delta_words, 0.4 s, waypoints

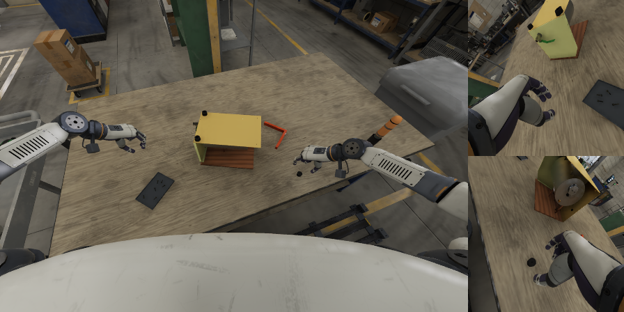R 308 654 354, 0 100 0, -87 0 50, 42, tips 15 8 125, 15 87 126, 6 43 75, -10 41 66, -21 39 59. L -401 573 400, 0 100 0, -77 0 -64, 25, tips 15 -27 125, 24 -67 125, 6 -67 125, -10 -40 66, -21 -39 59. Base. Head 0 58. Camera 716, 0 85 53, 100 0 0

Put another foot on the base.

R left 1 up 1 near 1 tipaway 0 close 19t500511500i500488500m500500501r500500499l499500500 L left 1 close 1t500500500i500501500m500499500r500500499l500500500 B500500500
